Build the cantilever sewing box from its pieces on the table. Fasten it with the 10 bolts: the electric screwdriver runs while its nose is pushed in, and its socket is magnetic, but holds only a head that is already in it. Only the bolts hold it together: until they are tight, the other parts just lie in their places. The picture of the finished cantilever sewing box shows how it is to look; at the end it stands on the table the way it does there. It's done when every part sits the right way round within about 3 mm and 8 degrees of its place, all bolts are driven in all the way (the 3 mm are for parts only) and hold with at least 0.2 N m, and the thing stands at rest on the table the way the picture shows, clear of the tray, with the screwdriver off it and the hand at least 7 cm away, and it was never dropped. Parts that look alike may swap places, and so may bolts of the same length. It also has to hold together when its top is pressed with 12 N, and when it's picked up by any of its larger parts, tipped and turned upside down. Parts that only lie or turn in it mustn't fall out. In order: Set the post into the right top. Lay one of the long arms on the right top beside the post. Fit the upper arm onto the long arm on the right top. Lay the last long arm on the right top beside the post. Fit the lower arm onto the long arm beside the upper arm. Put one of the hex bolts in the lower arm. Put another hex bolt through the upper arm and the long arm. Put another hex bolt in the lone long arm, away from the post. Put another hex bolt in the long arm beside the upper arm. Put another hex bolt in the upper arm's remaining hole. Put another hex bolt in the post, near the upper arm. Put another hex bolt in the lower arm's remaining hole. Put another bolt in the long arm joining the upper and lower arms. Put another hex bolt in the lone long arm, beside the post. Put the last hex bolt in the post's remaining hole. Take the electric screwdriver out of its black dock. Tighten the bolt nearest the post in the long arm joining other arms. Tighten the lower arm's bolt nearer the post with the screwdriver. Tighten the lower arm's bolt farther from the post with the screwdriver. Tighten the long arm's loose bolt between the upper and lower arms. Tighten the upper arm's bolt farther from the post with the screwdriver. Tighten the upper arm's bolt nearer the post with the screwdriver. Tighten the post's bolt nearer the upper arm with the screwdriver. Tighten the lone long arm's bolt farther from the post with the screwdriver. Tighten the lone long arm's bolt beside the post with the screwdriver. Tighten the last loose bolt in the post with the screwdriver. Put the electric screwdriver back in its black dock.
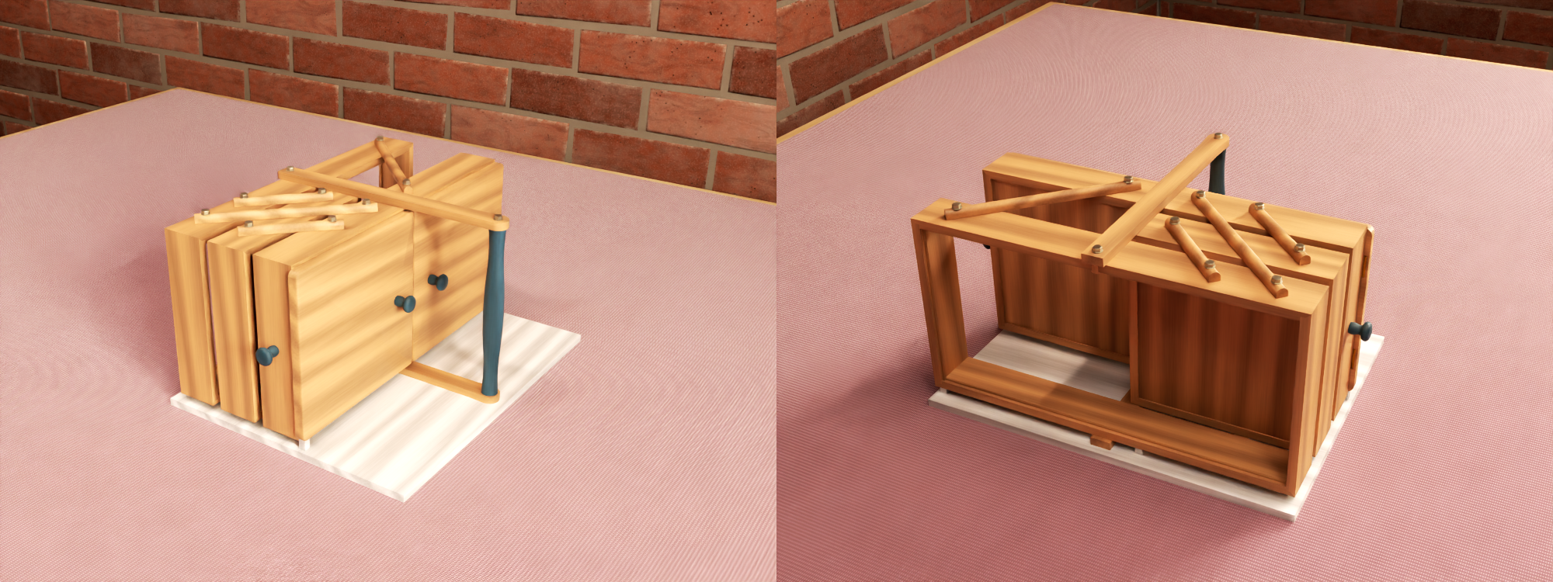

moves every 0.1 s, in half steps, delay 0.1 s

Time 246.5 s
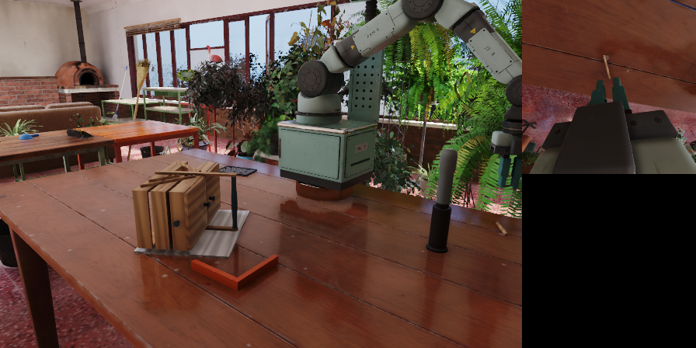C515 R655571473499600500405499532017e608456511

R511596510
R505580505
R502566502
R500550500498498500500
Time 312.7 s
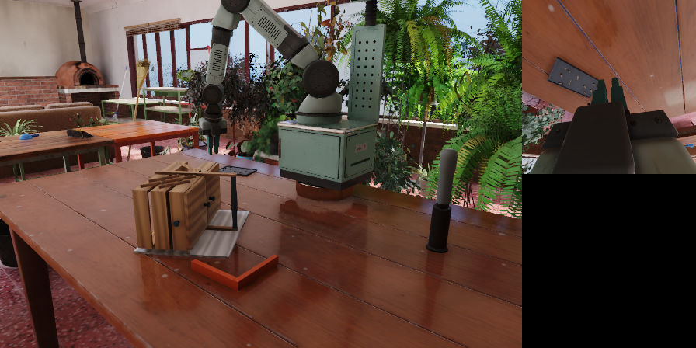C515 R456575605494598517407501463012e484442577

R554552580488504496500
R549554573490504498500
R539556557492504499500
R528556537
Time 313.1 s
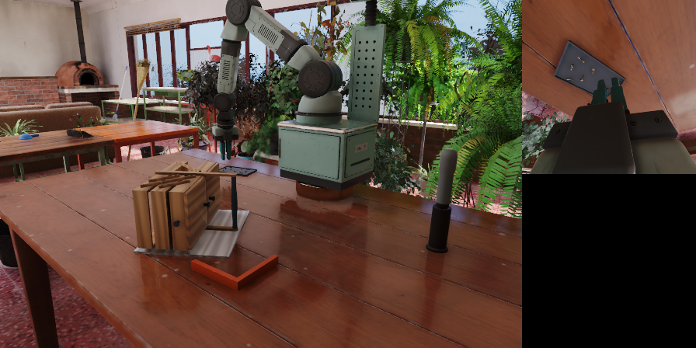C515 R466586621497600509406501466012e487449602

R514546516498500500500
R505534507
R500518502
R502508500
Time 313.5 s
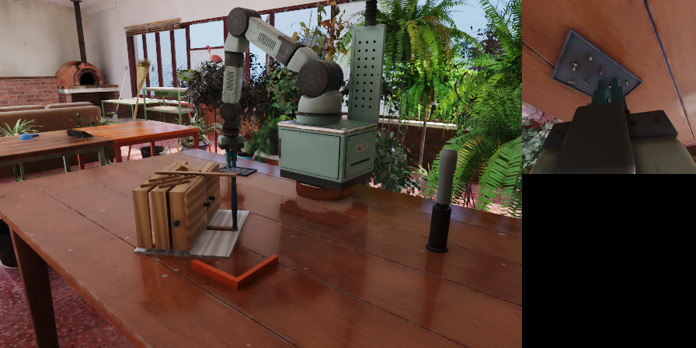C515 R470595627498600506406500467012e486458610

hold
R500500500
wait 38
R500502500
R500504500500502500500
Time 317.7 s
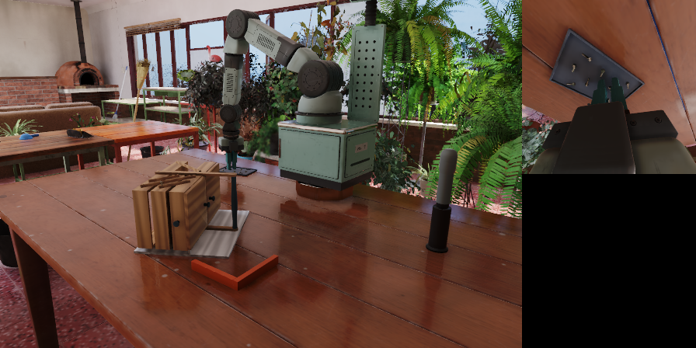C515 R470596627498600507406500467012e486458610

R500506500
R498508500
R498508500
hold
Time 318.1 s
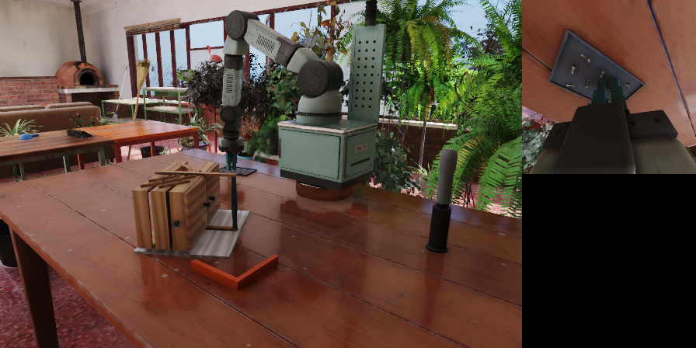C515 R470598627498600507405500467012e485459610

R500502502
R500502502500500500488
hold
hold
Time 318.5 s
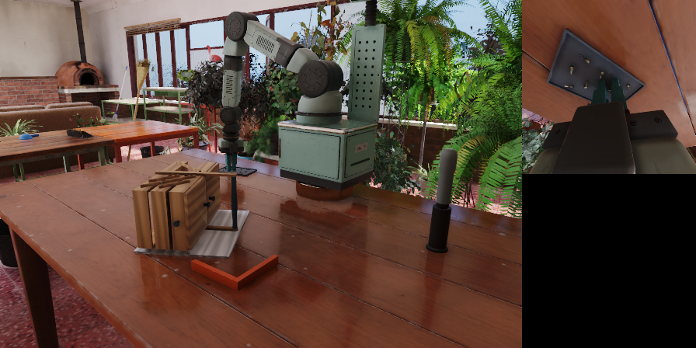C515 R470598627498600507405500467012e485460611

hold
hold
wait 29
R500494500
R500484498
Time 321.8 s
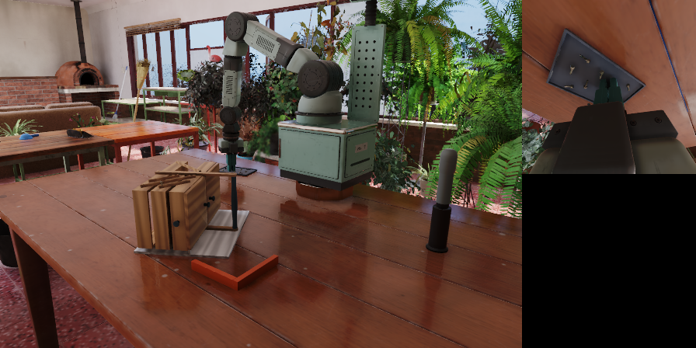C515 R470598627498600507405500467006e485460611

R497468493498500500500
R492448485496498497500e519456481
R481436467491496492500
R469434440486494488500
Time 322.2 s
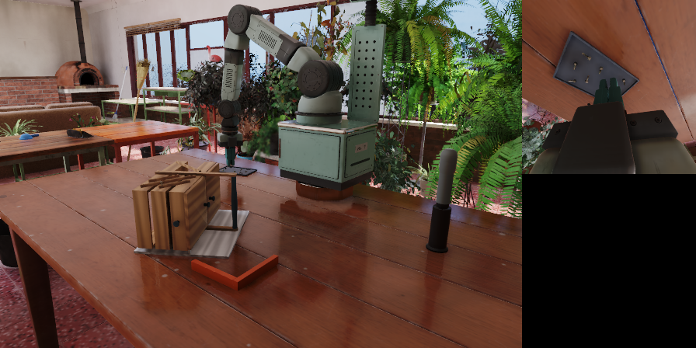C515 R469590625499600505406501467006e487455609

R461440425481494483500
R457444412479494482500
R458450408477492482500
R458454406477492482500
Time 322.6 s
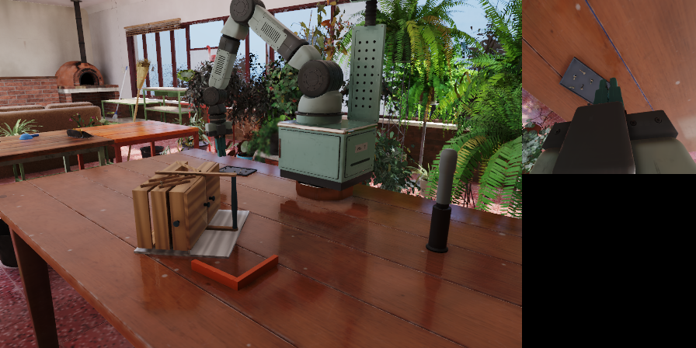C515 R461578609510599492408506462006e490447603

R460458406475492482500
R461458401475492482500
R465460401474492484500
R468462400476494484500
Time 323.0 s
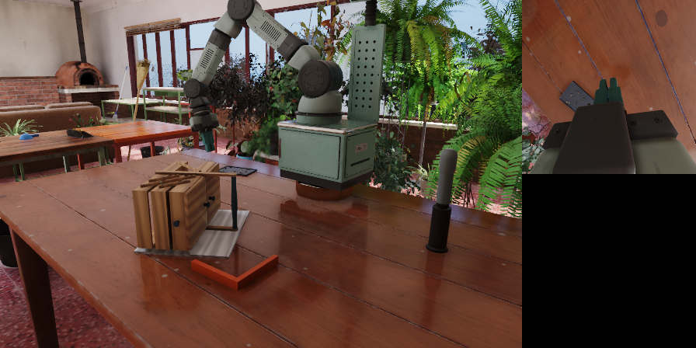C515 R453569589524594477411511455006e487447600

R470462400476494484500
R472462396474494484500
R474464397474494486500
R477464393474494486500
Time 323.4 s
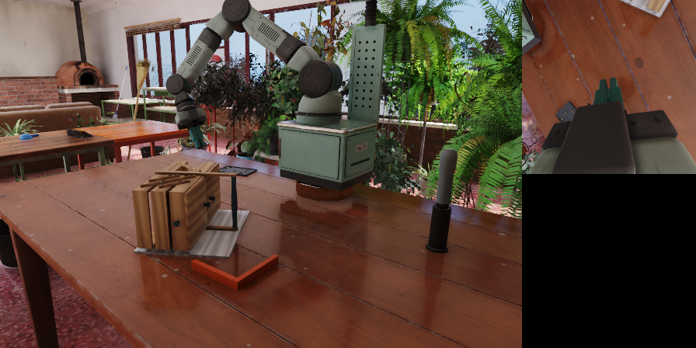C515 R448561568535586463415513449006e483451596

R479466393474494486500
R481468394476494486500
R484468388474494486500
R490470389476496486500
